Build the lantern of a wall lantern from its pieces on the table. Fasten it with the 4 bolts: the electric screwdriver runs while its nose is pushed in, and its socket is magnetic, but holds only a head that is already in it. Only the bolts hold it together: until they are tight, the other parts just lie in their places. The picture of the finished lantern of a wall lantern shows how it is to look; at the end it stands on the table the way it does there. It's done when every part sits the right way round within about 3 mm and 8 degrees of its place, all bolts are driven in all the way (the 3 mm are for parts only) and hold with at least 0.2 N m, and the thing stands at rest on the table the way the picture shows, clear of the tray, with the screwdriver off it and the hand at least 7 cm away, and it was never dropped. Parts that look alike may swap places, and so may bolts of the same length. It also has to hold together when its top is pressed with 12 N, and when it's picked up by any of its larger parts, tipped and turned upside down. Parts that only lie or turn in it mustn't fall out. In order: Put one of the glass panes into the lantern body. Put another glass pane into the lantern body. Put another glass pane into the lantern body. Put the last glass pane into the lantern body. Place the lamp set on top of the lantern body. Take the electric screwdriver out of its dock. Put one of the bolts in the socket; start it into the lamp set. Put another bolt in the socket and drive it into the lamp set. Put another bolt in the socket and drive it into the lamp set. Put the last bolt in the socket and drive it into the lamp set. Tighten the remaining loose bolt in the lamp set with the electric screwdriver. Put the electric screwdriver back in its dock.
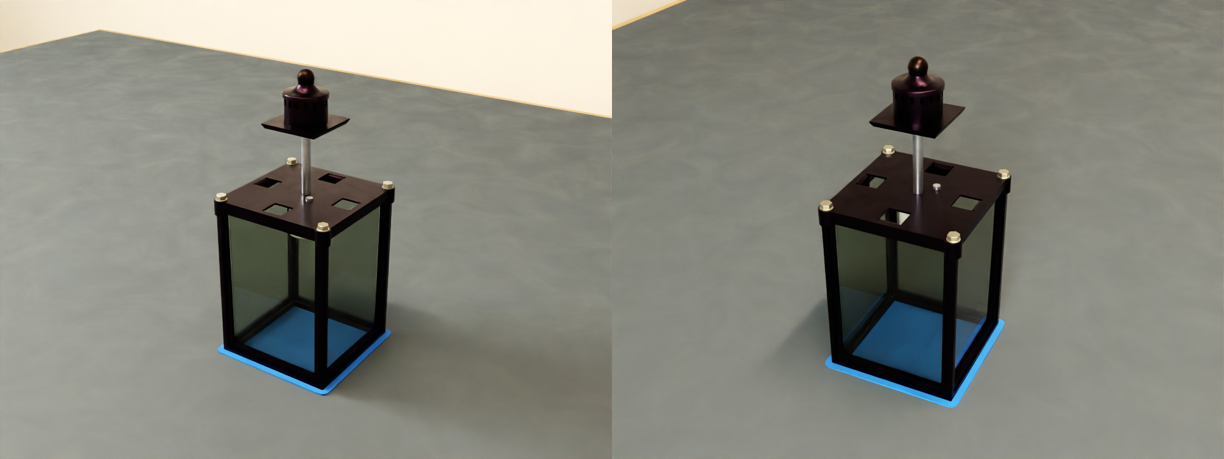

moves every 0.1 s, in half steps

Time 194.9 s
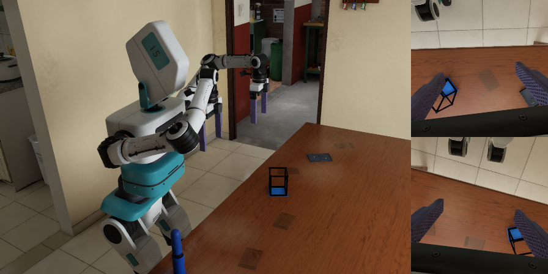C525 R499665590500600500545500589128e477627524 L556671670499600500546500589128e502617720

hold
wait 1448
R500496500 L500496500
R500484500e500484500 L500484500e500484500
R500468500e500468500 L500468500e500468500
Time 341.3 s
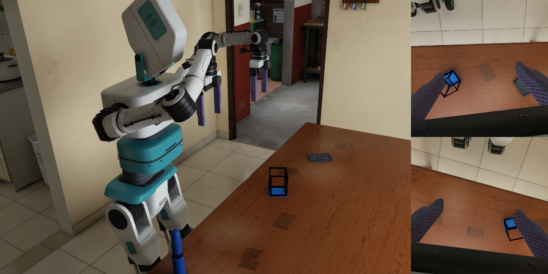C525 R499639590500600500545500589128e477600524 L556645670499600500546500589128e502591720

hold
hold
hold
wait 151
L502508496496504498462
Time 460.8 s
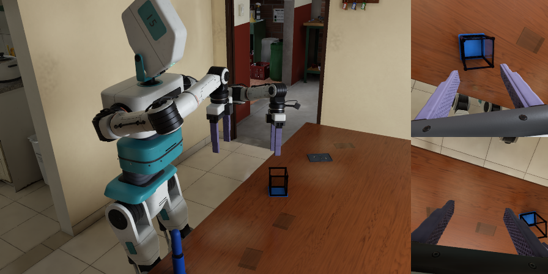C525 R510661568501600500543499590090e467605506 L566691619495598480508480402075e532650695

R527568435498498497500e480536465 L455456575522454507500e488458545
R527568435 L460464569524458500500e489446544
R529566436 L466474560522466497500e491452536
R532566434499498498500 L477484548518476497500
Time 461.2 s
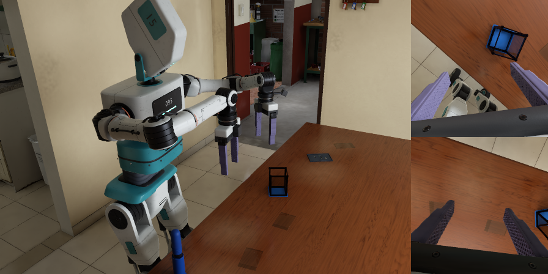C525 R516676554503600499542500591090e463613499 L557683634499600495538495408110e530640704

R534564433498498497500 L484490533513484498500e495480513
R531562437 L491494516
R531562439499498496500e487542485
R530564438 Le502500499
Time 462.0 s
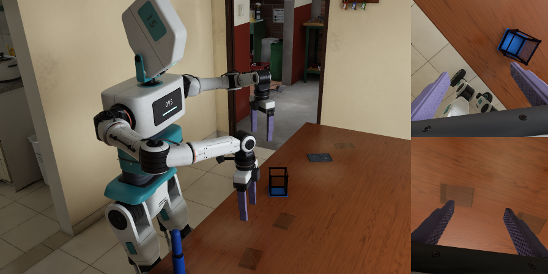C525 R530705525505600499539499592090e459629494 L555681639501600500545500410110e529637706

R535564439498498497500
R532564441
R529560443
R525552448498500497500
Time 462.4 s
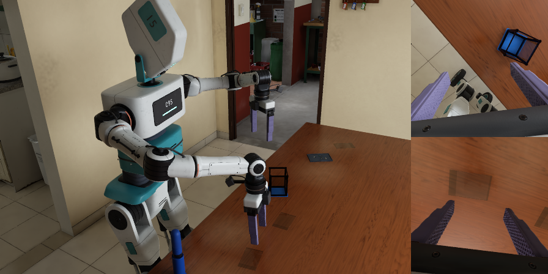C525 R537719512506600498538499592090e461637497 L555681639501600500544500410110e529637706

R521542456
R514530468500498497500
R510522479
R505510489499500498500
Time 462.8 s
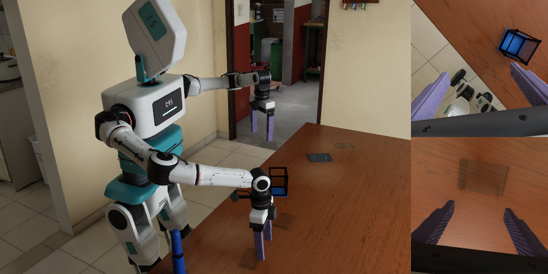C525 R540726504507600498538499593090e462641499 L555681639501600500544500410110e529637706

R503502498
hold
hold
hold
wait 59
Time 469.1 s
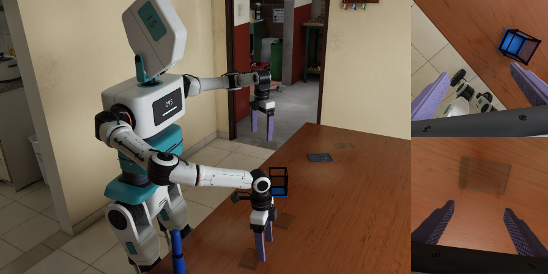C525 R541726504508600498538499593090e462641499 L555681639501600500544500410110e529637706

R500508500497500495462
R500520500492502486500
R497532500491502477500
R497536500491500477500
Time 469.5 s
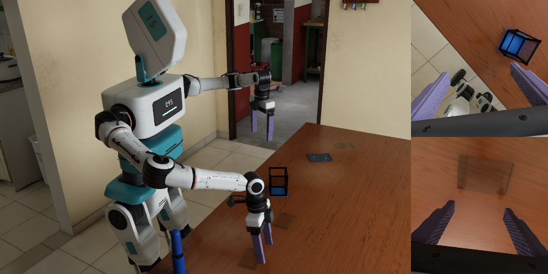C525 R540731504518598493539500592080e458642495 L555681639500600500544500410110e529637706

R500530500492500481500
R501524502496500488500
R498520501
R498518501
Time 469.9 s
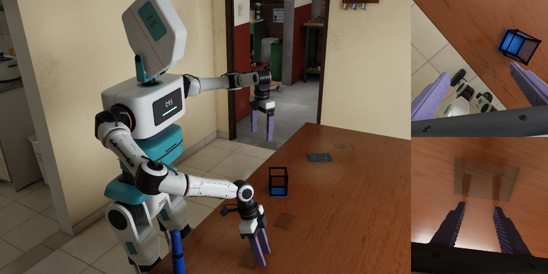C525 R540736504527596490539499592052e454645493 L555681639501600500544500410110e529637706

R497516502
R487510506
R474504511
R460502516
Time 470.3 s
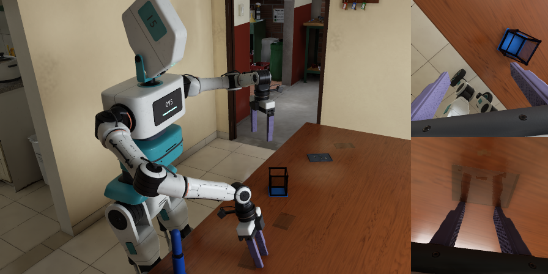C525 R537738506527596489538499592052e452646492 L555681639500600500544500410110e529637706

R450502523500498500500
R443500527500492500500
R445502529500480500500
R453502528501464502500
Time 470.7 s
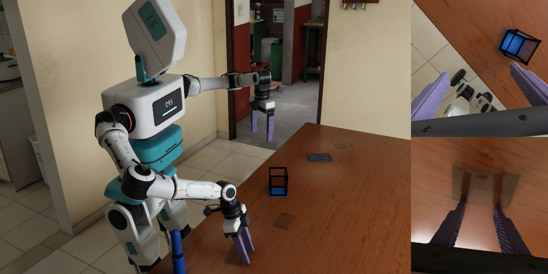C525 R526738511529595491531500595052e444645487 L555681639500600500544500410110e529637706

R459502526501454502500
R462502522501452502500
R458502513501476502500
R454504500501514502500
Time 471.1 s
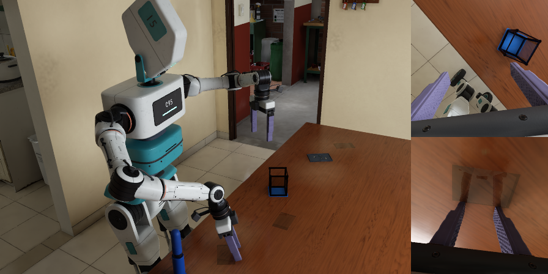C525 R517738515529596500503499600052e436643483 L555681639500600500544500410110e529637706

R451504493500540500500
R450504491501550502500
R451504493501552502500
R451504500500552500500e487506499
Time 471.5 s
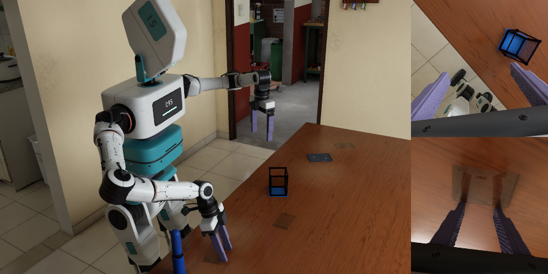C525 R507738514528596490535499594052e430644482 L555681639500600500544500410110e529637706

R453502506501552502500
R455502512501550502500
R455502516501550502500
R458502520501550502500
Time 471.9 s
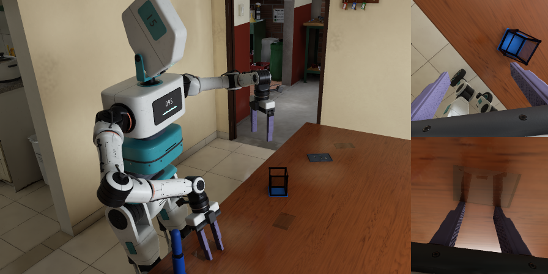C525 R497738516522595480568500573052e429647482 L555682639500600500544500410110e529637706

R459502521501550502500
R461504525501550502500
R466504528501548502500
R468504532501546502500
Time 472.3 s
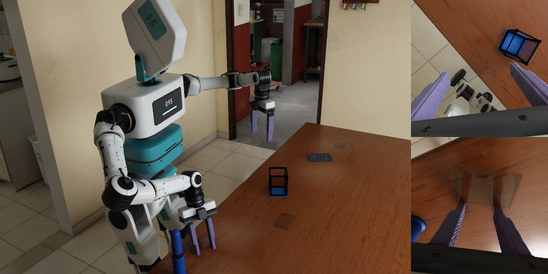C525 R489738521513595473590500543052e432652485 L555681639501600500544500410110e529637706

R475502530503538500500
R481502525504530502500
R491502516501518502500
R499502508
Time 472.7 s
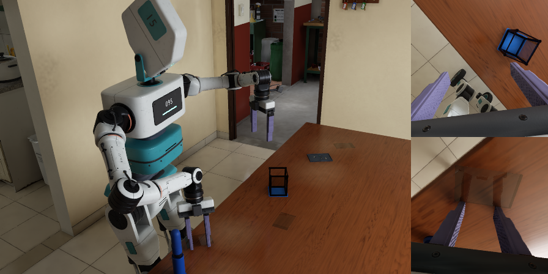C525 R485738525506596471598500521052e435656487 L555681639501600500544500410110e529637706

hold
hold
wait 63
R501502504
R499502516
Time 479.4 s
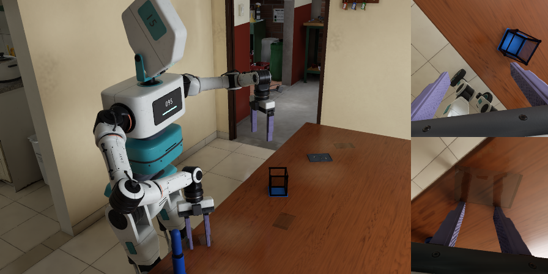C525 R485738526506595471598500521052e435656487 L555681639501600500544500410110e529637706

R495502528
R494500536503500500500
R492500537
R494500533
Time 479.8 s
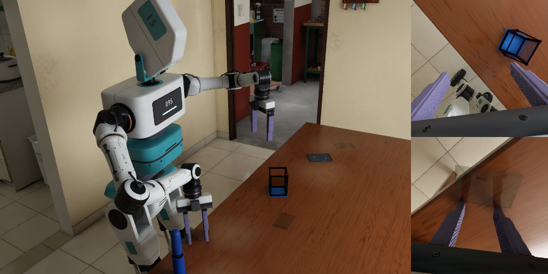C525 R483738533506596472598500520052e438658490 L555681639501600500544500410110e529637706

R496500532
R498494518
R501486502
R500478493
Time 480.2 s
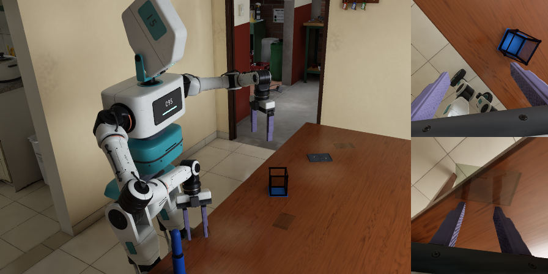C525 R482736536506596472598500521052e441659491 L555681639501600500544500410110e529637706

R499472496500500500472
R496468508509498499500
R489466527522498497500
R479482551539496493500
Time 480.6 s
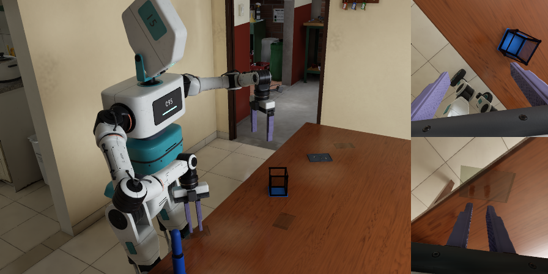C525 R481729540509598484598495522024e437656488 L555681639500600500544500410110e529637706

R473504573552494491500
R468516583557494484500
R468516583560496478500
R472518578558496472500
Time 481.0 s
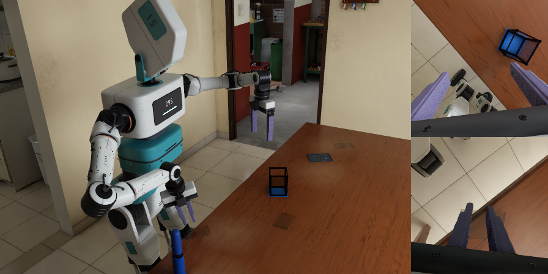C525 R474732558521594526595473519024e416655483 L555681639500600500544500410110e529637706

R476518570556496466500
R480520558552498459500
R482522547546502454500
R484520536538504454500
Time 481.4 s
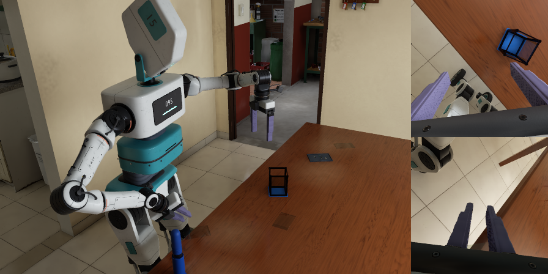C525 R470736570547568556581441503024e394653484 L555681639500600500544500410110e529637706

R483518524531502457500
R484516516525504456500
R486514505522508448500e462548536
R486512488516514443500
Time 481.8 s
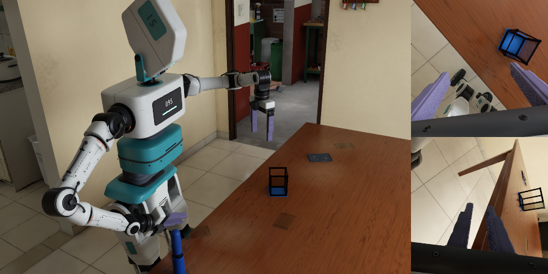C525 R467739572569534563554417487024e384661490 L555681639500600500544500410110e529637706

R493506466506522442500
R492498450498530445500
R491490435487536453500
R491484431478540462500
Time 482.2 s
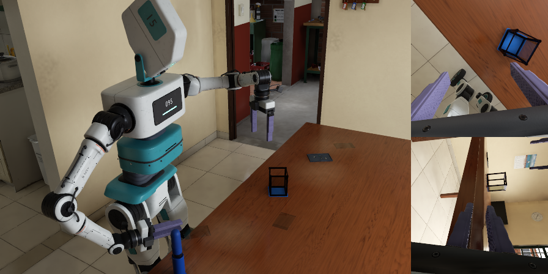C525 R465739559590506544514402485024e378670500 L555681639500600500544500410110e529637706

R493480434474538474500
R494478443477532484500
R496482456483526490500
R498488472490518492500
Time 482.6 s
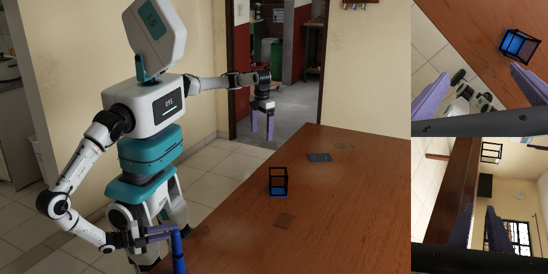C525 R463735548597500523501400499024e372670504 L555681639501600500544500410110e529637706

R499494488495508496500
hold
hold
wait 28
R506504501
